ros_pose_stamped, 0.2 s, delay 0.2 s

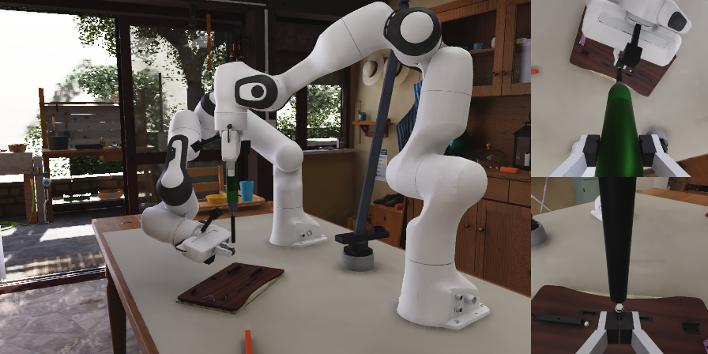R 432 -11 107, -68 68 -26, 71 70 0, 2. L 423 -3 337, 1 -1 -100, -42 -91 0, 33. Camera 863 1145 487, -42 -90 -14, -90 43 -1
right_pose: {position: {x: 0.4318, y: -0.0114, z: 0.1069}, orientation: {x: -0.306, y: -0.734, z: -0.233, w: 0.560}}
right_gripper: {position: 0.0017}
left_pose: {position: {x: 0.4228, y: -0.0028, z: 0.3367}, orientation: {x: 0.977, y: -0.215, z: 0.004, w: 0.002}}
left_gripper: {position: 0.0328}

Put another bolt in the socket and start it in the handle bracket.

right_pose: {position: {x: 0.4313, y: -0.0128, z: 0.1135}, orientation: {x: -0.305, y: -0.734, z: -0.234, w: 0.561}}
right_gripper: {position: 0.0002}
left_pose: {position: {x: 0.4233, y: -0.0025, z: 0.3376}, orientation: {x: 0.968, y: -0.250, z: 0.004, w: 0.002}}
left_gripper: {position: 0.0000}
